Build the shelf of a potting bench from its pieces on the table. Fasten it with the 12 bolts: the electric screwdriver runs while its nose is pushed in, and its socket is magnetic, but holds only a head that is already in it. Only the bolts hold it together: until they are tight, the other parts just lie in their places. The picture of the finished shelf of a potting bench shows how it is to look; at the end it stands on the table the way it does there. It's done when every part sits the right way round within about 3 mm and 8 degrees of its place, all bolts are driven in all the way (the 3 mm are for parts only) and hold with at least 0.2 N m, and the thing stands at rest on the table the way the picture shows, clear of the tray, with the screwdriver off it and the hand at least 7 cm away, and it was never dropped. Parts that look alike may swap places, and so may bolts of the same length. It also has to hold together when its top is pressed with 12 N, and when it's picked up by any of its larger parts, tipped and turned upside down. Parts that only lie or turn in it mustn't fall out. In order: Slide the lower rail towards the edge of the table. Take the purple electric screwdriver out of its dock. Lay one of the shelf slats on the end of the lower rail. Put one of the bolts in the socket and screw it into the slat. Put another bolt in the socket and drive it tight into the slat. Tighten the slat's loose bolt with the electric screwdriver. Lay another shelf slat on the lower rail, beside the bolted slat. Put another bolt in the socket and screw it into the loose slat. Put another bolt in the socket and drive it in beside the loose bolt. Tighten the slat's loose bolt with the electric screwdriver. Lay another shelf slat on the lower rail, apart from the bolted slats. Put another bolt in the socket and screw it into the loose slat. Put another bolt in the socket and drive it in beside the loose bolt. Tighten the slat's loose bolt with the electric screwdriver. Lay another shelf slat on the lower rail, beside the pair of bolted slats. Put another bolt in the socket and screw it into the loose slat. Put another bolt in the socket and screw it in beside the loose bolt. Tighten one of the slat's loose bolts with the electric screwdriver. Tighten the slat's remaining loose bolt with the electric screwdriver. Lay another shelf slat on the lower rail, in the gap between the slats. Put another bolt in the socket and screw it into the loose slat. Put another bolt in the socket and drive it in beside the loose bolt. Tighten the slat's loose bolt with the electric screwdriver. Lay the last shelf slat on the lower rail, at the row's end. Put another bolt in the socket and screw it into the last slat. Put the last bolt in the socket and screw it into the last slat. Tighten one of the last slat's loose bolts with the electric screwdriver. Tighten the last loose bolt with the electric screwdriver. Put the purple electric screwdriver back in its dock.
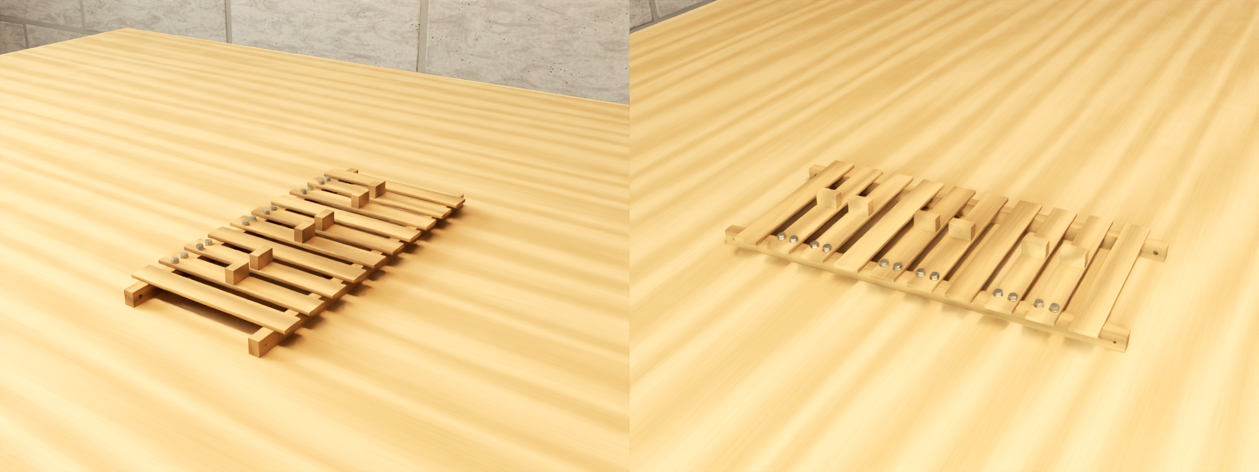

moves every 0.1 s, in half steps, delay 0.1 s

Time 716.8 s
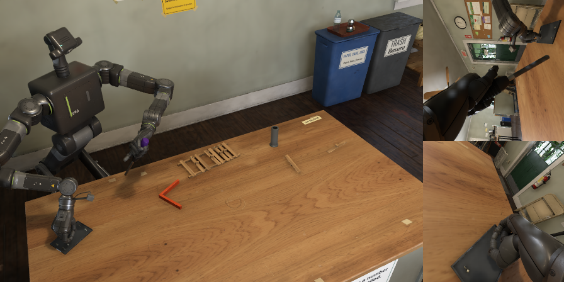C537 R339800500500600500477500403000t518539606i520552608m507544566r490541560l479540554e270726524 L416741547533556424573536558000t564404579i521470575m505473564r489475560l471455574e426726674

Rt501512493i502488492m500500499l500501499
Rt502513492i502488491r500501499 L498496504
Ri503487491m500500499
Rt502514491i503487490r500501499l500500499
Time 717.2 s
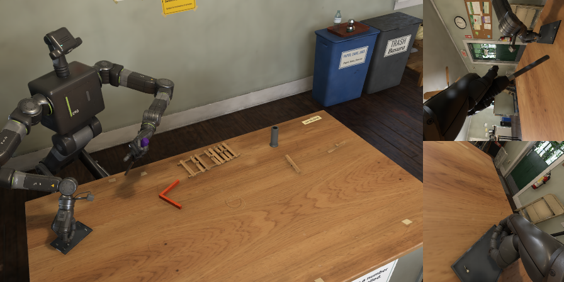C537 R339800500500600500478500403000t518539606i519551608m507544566r490542558l478541553e270726524 L416741547533556424573536558000t564404579i521470575m505473564r489475560l471455574e426726674

Ri503486490m500500499
Rt502515490i503486489m500501499r500500499
Ri503485489m500501498r499500499l500501499
Rt502516490
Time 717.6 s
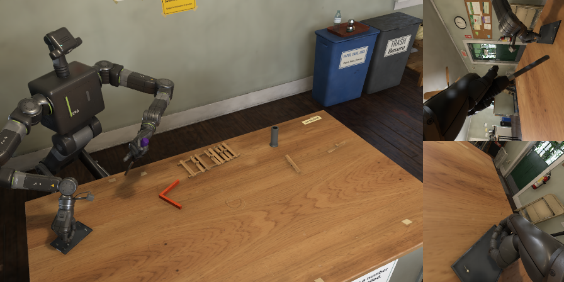C537 R339800500500600500478500403000t518540606i519551608m507545564r490542557l478541552e270726524 L416741547533556424573536558000t564404579i521470575m505473564r489475560l471455574e426726674

Rr500501499
Ri503485488r500501499
hold
hold
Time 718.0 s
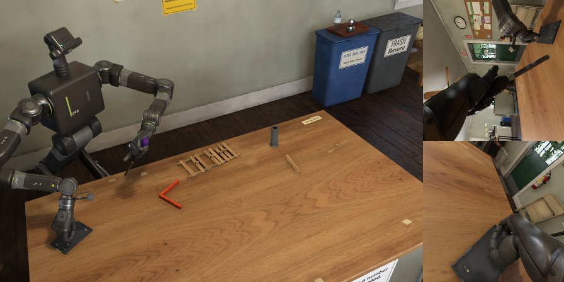C537 R339800500500600500478500403000t518540606i519552608m507545563r490543556l478542551e270726524 L416741547533556424573536558000t564404579i521470575m505473564r489475560l471455574e426726674

hold
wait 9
R499488503
R499474503
R503468505504494502500t502515490
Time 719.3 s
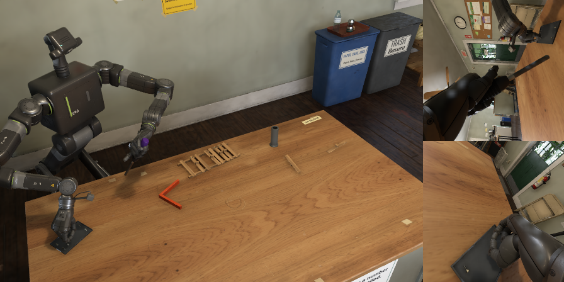C537 R339799500500600500478500403000t518540606i519552608m507545563r490543556l478542551e270725524 L416741547533556424573536558000t564404579i521470575m505473564r489475560l471455574e426726674

R509474511510482506500
R512482516515474510500
R515486517518470511500
R517490518519468512500
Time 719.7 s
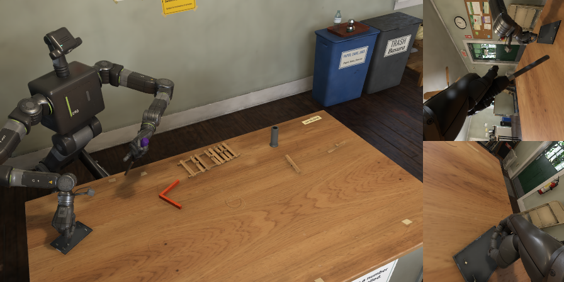C537 R340795502495600507490506401000t518540606i519551608m507545563r490543556l478542551e269723524 L416741547533556424573536558000t564404579i521470575m505473564r489475560l471455574e426726674

R519492517519466512500
R520492518519466512500
R518492519519466512500
R517492520519466512500
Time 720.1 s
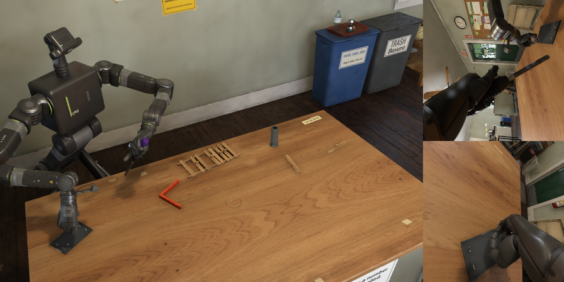C537 R343793506484597517511519403000t518540606i519551608m507545563r490543556l478542551e271723523 L416741547533556424573536558000t564404579i521470575m505473564r489475560l471455574e426726674

R517492520518466511500
R515492521517466509500
R516492523516464507500e516492495
R516492523516464507500
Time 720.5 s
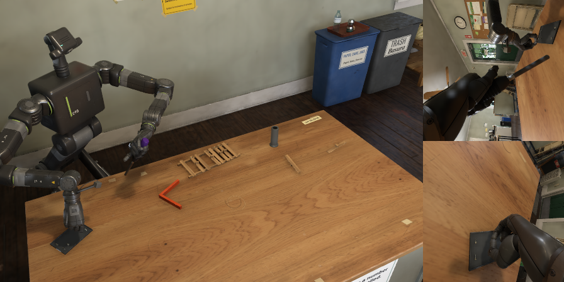C537 R346792510472593524532532411000t518540606i519551608m507545563r490543556l478542551e274723522 L416741547533556424573536558000t564404579i521470575m505473564r489475560l471455574e426726674

R517492520515464505500
R517492520516464504500
R518490519515464503500
R518490519515462503500
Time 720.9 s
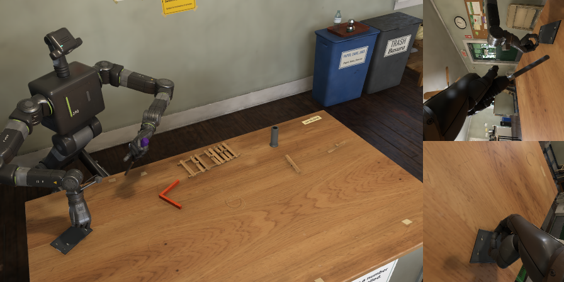C537 R349791513462589525551543425000t518540606i519551608m507545563r490543556l478542551e277722522 L416741547533556424573536558000t564404579i521470575m505473564r489475560l471455574e426726674

R517492520515462503500
R517492520514462501500
R516492523513462499500
R516490523512462497500
